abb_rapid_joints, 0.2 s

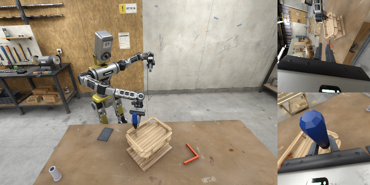R joints 90 2 -111 46 -126 92 -70, 647 -181 268, 39 -70 -60, -87 -49 -1, 32. L joints 64 98 -45 120 -45 47 56, 410 276 485, 58 -69 -42, -27 32 -91, 13. Torso joints 475. Base. Camera 1167 -648 944, -61 61 -51, 72 69 -4
T_ROB_R: MoveAbsJ [90.1,1.7,-110.8,46.4,-126.4,91.6,-69.7], vmax, fine, tool0;
T_ROB_R: g_MoveTo 31.8;
T_ROB_L: MoveAbsJ [64.4,98.2,-44.6,120.0,-45.3,47.2,56.2], vmax, fine, tool0;
T_ROB_L: g_MoveTo 13.0;
Set_torso [474.5];
Set_base [0.0,0.0,0.0];

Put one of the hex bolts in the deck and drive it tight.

T_ROB_R: MoveAbsJ [89.4,1.2,-111.0,45.2,-126.5,91.0,-70.0], vmax, fine, tool0;
T_ROB_R: g_MoveTo 21.9;
T_ROB_L: MoveAbsJ [64.3,97.9,-44.5,119.9,-45.6,47.3,56.5], vmax, fine, tool0;
